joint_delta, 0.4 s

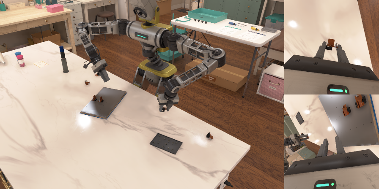R joints 86 51 -99 116 -77 46 54, 383 -58 908, -1 62 -78, 5 -78 -62, 24. L joints 68 89 -92 114 -79 67 -107, 297 349 825, -11 -32 -94, -81 57 -10, 35. Torso joints 386. Base. Camera 1246 1035 1683, -62 -56 -54, -67 74 0

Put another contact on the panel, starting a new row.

R461509502511499437505500 L481393511487625432611495 T506 B500500500
